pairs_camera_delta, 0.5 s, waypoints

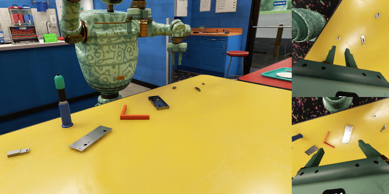R -28 -298 982, 3 94 35, 76 -24 61, 110. L 190 -211 1253, 3 93 35, 93 11 -35, 29. Base. Camera 411, -3 -94 -35

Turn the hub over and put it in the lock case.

R: position x=+0 y=+0 z=+0 | L: position x=-7 y=+91 z=+32 rotation rx=+0.5 ry=+32.4 rz=+11.9
